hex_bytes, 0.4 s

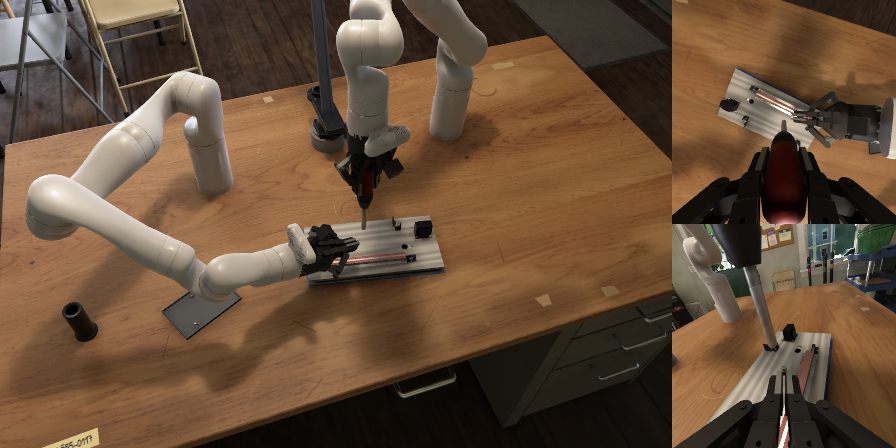R 25 1013 771, 79 33 51, 48 18 -86, 2. L 58 837 798, 2 100 -2, -83 0 -55, 32. Camera 1109, 0 77 63, 100 0 0

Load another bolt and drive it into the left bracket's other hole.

83E8088C880A8B45E6FFF800800800800800800FFF
